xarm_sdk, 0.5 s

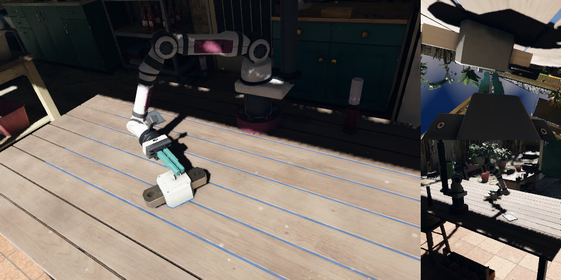R 424 -49 82, 32 92 -21, -95 30 -13, 6. Camera 872 454 650, -63 -51 -59, -54 83 -14
arm.set_servo_cartesian([424.2, -49.1, 81.6, -148.7, 75.6, -76.9])
arm.set_gripper_position(63)

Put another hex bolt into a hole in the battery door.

arm.set_servo_cartesian([423.3, -48.2, 78.2, -148.8, 75.5, -77.1])
arm.set_gripper_position(35)
